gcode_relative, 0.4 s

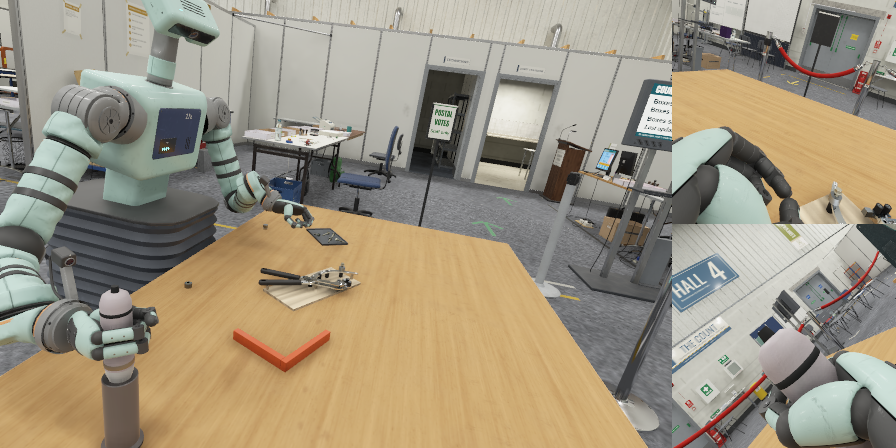R 491 -591 167, 86 51 7, 51 -86 7, 0, tips 29 53 87, 16 31 64, 5 31 64. L 486 24 107, 61 -61 -50, -70 -71 0, 0, tips 14 -32 90, 16 -47 91, 6 -37 62. Base. Camera 739 -945 449, -16 94 -30, 97 21 14

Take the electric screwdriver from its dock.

T1 G91 G1 X0.4 Y0.4 Z2.3
T1 M100 (thumb) -0.3 1.3 -1.1
T1 M100 (middle) 0.0 -0.2 -1.3
